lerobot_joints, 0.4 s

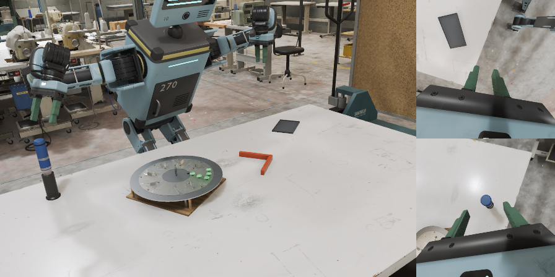R joints 134 110 -75 113 -113 105 -116, 298 -681 271, 17 -46 -87, -94 -34 -1, 76. L joints 143 74 -78 129 -63 111 -29, 345 331 286, 0 0 -100, -100 0 0, 30. Torso joints 352. Base. Camera 1489 -1026 645, -69 60 -39, 67 74 -6
{"right_j1.pos": 133.7, "right_j2.pos": 110.2, "right_j3.pos": -74.9, "right_j4.pos": 113.3, "right_j5.pos": -112.5, "right_j6.pos": 105.3, "right_j7.pos": -116.5, "right_grip.pos": 69, "left_j1.pos": 142.8, "left_j2.pos": 74.0, "left_j3.pos": -78.2, "left_j4.pos": 129.1, "left_j5.pos": -63.2, "left_j6.pos": 110.8, "left_j7.pos": -29.3, "left_grip.pos": 27, "t1.pos": 351.9, "forward.pos": 0.0, "left.pos": 0.0, "turn_left.pos": 0.0}

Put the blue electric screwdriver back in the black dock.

{"right_j1.pos": 133.1, "right_j2.pos": 109.9, "right_j3.pos": -74.1, "right_j4.pos": 113.6, "right_j5.pos": -112.5, "right_j6.pos": 106.2, "right_j7.pos": -116.4, "right_grip.pos": 69, "left_j1.pos": 142.3, "left_j2.pos": 74.2, "left_j3.pos": -78.5, "left_j4.pos": 129.4, "left_j5.pos": -63.7, "left_j6.pos": 110.4, "left_j7.pos": -29.4, "left_grip.pos": 27, "t1.pos": 354.9, "forward.pos": -0.1, "left.pos": 0.0, "turn_left.pos": 0.0}
